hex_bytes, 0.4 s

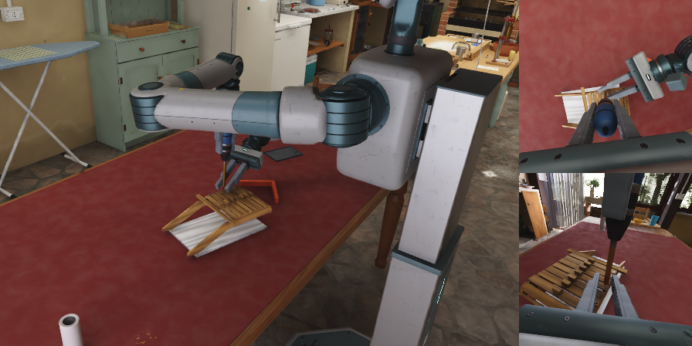R -72 732 1302, -44 42 -79, -87 0 49, 27. L -71 594 1306, -1 100 1, 77 0 64, 36. Camera 1594, 3 46 89, 100 -6 0

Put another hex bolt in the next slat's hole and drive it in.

800800800800800800CA881F7E7826800800800FFB
